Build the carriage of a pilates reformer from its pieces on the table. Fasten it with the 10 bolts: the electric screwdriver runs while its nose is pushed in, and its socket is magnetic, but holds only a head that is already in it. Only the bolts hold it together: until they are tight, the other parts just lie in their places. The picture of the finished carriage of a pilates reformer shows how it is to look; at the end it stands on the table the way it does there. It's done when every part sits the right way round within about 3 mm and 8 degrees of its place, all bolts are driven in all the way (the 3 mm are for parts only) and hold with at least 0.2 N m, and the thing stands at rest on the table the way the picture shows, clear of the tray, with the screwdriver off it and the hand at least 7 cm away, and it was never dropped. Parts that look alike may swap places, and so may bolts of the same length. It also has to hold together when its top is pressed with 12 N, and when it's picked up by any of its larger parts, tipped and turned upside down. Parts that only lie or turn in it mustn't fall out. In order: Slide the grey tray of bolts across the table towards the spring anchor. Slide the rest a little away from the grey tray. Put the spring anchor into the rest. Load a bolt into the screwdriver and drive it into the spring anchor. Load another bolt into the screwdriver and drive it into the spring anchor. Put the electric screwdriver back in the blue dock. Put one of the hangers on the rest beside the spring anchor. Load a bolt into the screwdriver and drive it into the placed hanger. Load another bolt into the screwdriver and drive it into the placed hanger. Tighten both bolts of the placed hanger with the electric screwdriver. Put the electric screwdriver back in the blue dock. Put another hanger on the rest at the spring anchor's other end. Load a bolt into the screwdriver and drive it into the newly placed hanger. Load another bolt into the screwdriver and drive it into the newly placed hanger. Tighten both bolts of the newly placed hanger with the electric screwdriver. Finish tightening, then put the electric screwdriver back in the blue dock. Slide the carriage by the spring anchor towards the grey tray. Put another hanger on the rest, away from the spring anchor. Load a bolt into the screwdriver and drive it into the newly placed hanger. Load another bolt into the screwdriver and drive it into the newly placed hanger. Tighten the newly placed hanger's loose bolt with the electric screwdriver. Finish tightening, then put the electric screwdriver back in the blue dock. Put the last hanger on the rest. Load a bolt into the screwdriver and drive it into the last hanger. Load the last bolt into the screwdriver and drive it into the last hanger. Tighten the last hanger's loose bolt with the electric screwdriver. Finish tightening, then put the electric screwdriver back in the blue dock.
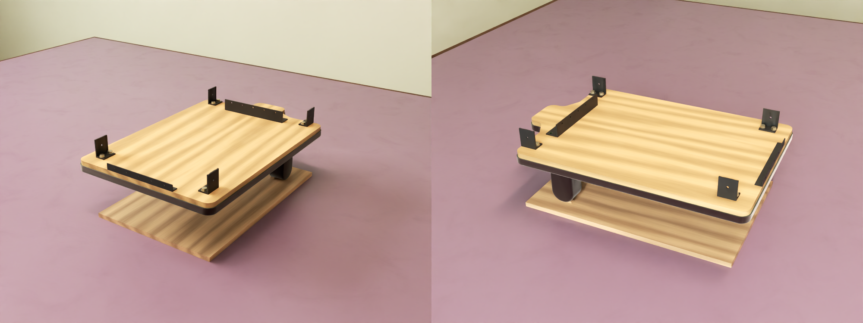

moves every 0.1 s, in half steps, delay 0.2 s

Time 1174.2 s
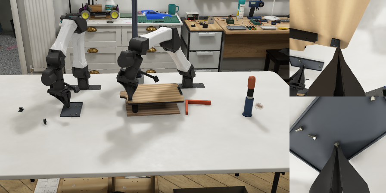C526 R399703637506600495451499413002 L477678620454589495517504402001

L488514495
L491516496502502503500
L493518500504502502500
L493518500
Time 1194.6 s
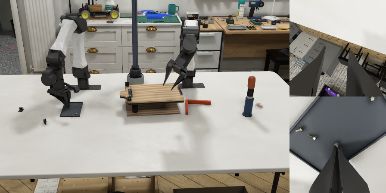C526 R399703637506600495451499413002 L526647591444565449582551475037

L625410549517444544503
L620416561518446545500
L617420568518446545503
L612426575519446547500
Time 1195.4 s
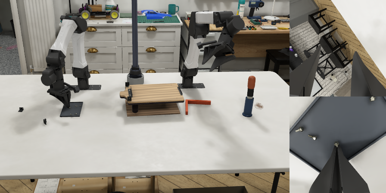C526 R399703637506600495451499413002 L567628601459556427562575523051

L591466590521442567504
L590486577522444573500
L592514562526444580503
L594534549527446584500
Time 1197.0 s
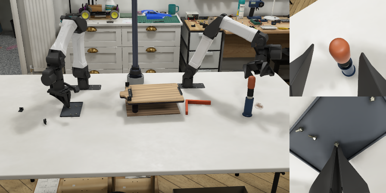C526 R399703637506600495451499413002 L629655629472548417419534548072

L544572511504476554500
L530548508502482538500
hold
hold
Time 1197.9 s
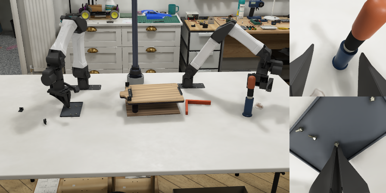C526 R399703637506600495451499413002 L638669632469543415406500534072

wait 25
L501514497497500507500
L489508490495506503500
L476504479494512501500
L465504472490520499500
L454506465487526498493
L448506459486528499500
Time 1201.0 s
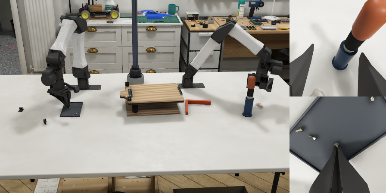C526 R399703637506600495451499413002 L637669631468543415406500535072

L449504458486526499489
L454500462488522500500
L463498469491518501496
L474498476
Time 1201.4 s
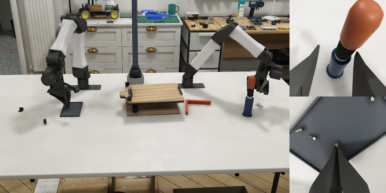C526 R399703637506600495451499413002 L629670626459540418412503547054

L483500482495510503500
hold
L495502491496504505460
L499500494496502505460
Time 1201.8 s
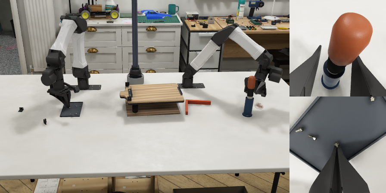C526 R399703637506600495451499413002 L625670623454539420414505551050

L499500494496502505471
hold
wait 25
R503512498501500497500
R506496494497498499500 L499478494497500502500
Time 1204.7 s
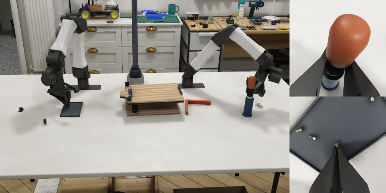C526 R399703637506600495451499413002 L625670623453539421415505552029

R509472488489494502500 L499446494495498499500
R518454480482490501500 L498422492496496500500
R534440471476484498500 L498402492498492501500
R562436459474476488500 L497378490500490500500
R593440452479466476500 L497354490496488498500
R624442450480456463500 L495342491493488497500
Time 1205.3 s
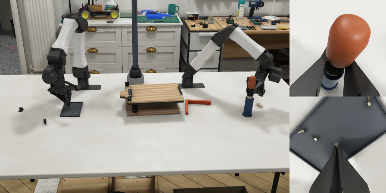C526 R402699635506599489455493411002 L625667622454540421414501551029

R646438453482450455500 L492344495493488497500
R661438465487446450500 L481356495493492500500
R666436478489444446500 L464366491
R668430489491444445500 L434376483490506503500
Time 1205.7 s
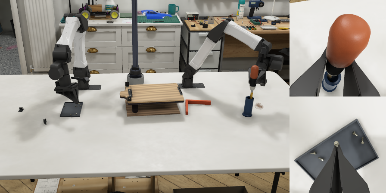C526 R416692628520596483470489405002 L626654621459541419412503547029

R665426500492444444500 L400386473487516505500
R664424510494444443500 L372392464481526500500
R661420521496444442500 L353394459474534492500
R659418533499444440500 L340396465471538487500
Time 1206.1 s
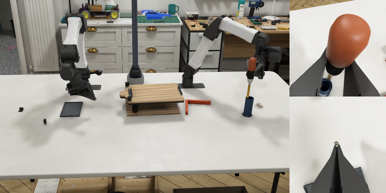C526 R439684625545588486493488401002 L619644619456540420413502549029

R657416542502444441500 L336402474471540490500
R652412552502444441500 L335410484472540491500
R642406560505444441500 L336416495471540494500
R634402569506444440500 L335418505472540496500
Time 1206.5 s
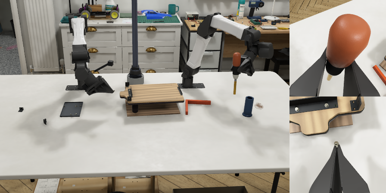C526 R461674629567575500516485402002 L596636612443539428424509564029

R627400576508444439500 L334418515470542497500
R611406578510448443500 L336418525470542497500
R593416575513452448500 L339420538468542498500
R570428563511462456500 L340422551469544500500
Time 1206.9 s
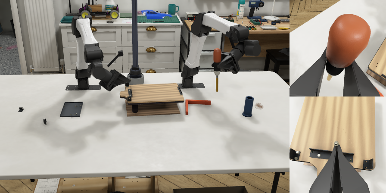C526 R481662638580556520537479409002 L573631611431539439439515578029

R549442548512470465500 L343424561469544502500
R533458532508480474500 L345424571469546502500
R520470518508486482500 L348428581468546505500
R513480511 L352430592468546505500
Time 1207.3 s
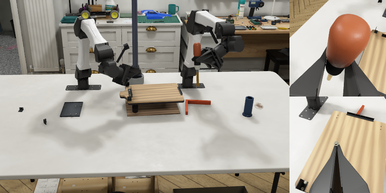C526 R491653648584540537549475416002 L550625615421537452457521588029

L360432604469548507500
R508488505503494493500 L369432613470548508500
L375432618469548511500
R507492503 L384436629472550512500
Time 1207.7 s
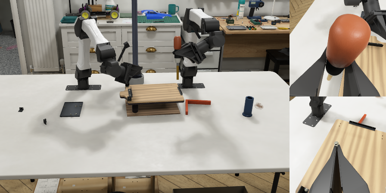C526 R492651649585535540550474417002 L526620628412536470480529594029

L392440639473550514500
L404440648471550515500
L415446655474550515500
L428448650475548517500
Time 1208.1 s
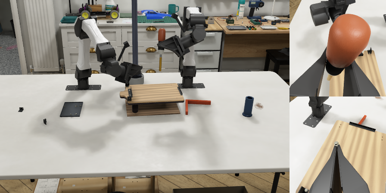C526 R492650649585535540550474418002 L511616642407534486499535593029

L445448635478544518500
L463454610482538517500
L477460586484530516500
L488468565489522516500
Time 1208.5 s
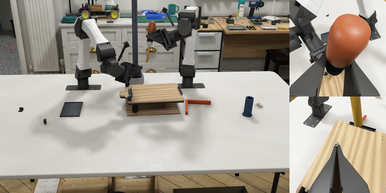C526 R492651649584535540550474418002 L498611663405531505519543588029

L495472550492516514500
L499472542
L502472534492512514500
L501472530
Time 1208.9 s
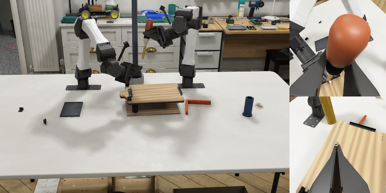C526 R492650649584535540550474418002 L496611668405531510524545586029

hold
hold
hold
hold
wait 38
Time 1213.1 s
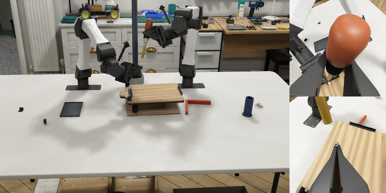C526 R492650649584535541550473418002 L496611668405531511525545586029

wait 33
L503474521494508513500
R503498501501498497500 L502480508498504508500
R500498500499500498500 L502486499500502504500
L500488496502500503500
L499488494504498502500
L498490492505496501500
L497494490509496499500
L494500485509496499500
L492506482511498498500
L490510476512500500500
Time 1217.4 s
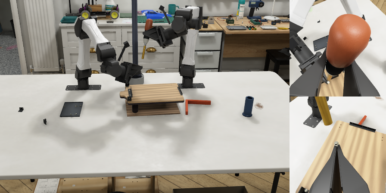C526 R492650649585535540550473418002 L496611667406532510524542588029

L489514474512500500500
L489510474512500500500
L490506480
L493502483507500503500
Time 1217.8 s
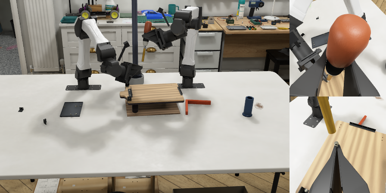C526 R492650649585535540550473418002 L495614665406534511524537590029

L495498487
hold
hold
L496494493500502504500
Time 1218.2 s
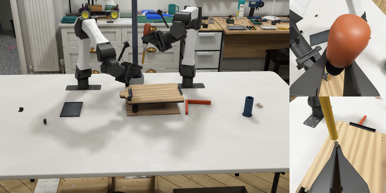C526 R492650649585535540550473418002 L494616663407535511524534591029

hold
L496492493
hold
hold
hold
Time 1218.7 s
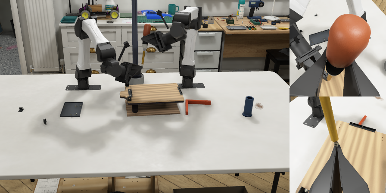C526 R492650649585535540550473418002 L494617662407535512524533591029

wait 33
L497486499
L499480505496504509500
L500472512492506514500
L501468513490508515500
hold
L502468515490508515500
L500468516489508516500
hold
hold
hold
hold
hold
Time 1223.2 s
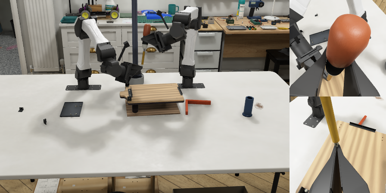C526 R492650649585535540550473418002 L494616662407534512524534591029

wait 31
L501470513492506514500
L502472511495504512500
L501472509497504511500
hold
L501470509499504510500
L501470509502502511500
hold
hold
hold
L499472510
hold
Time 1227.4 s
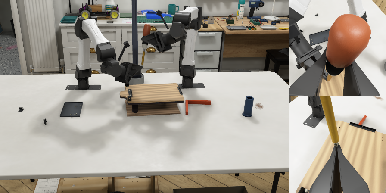C526 R492650649585535540550473418002 L494616662407534512523533592029

hold
hold
hold
hold
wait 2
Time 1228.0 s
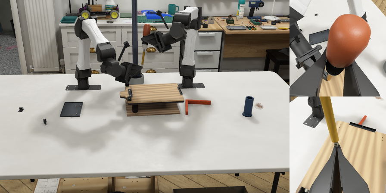C526 R492650649585535540550473418002 L494616662407534512523532592029

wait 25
L501472509
L498478504497504511500
R500496500 L496488498498504508500
R501480506500498493500 L493502488499502503500
R503458512502494485500 L493518476499498498500
R503434521504492475500 L493540465498494489500
R501410530507488465500 L492558456499490482500
R499390538509484457500 L493576446497488476500
R496372544510482450500 L494594436498486469500
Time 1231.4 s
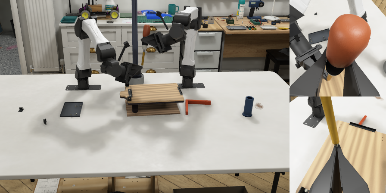C526 R492650649585535540550473418002 L494618661407535512523531592029

R495362550511480444500 L496600435498484466500
R494354552512478442500 L498604434497484464500
R492352553512476442500 L498602438
R490352557 L499598440496484465500
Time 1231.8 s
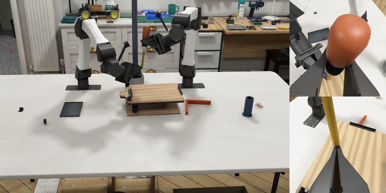C526 R493650649585534540549473417002 L493620659408536511523529593029

hold
hold
hold
R491356556510476443500 L500592444495486468500
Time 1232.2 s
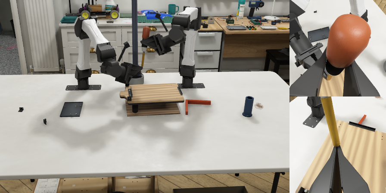C526 R493650649585534540549474417002 L493620659408537511523529593029

R494382545507480454500 L500562461493490476500
R496414533504486467500 L502526480491494489500
R495450519500490481500 L502494499491500501500
R495480508498496492500 L503468517492506510500
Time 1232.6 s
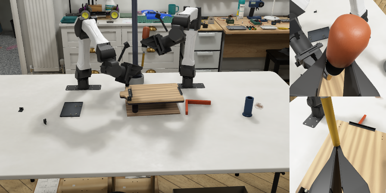C526 R493650649585534540549474417003 L493620659408537511523529593029

R497486502497496495500 L502466520491506512500
L502470515
hold
hold
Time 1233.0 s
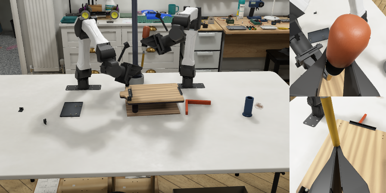C526 R492651649584535540550474417002 L493618660407535512523529593029

hold
hold
hold
L503474512
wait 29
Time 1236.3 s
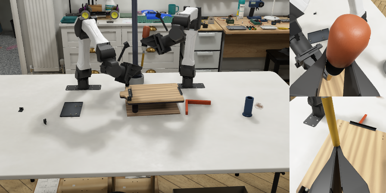C526 R492651649584536540550474418002 L493618660407535513523529593029

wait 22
R501482502499498494514
R501482502499498494512
hold
hold
R499486498
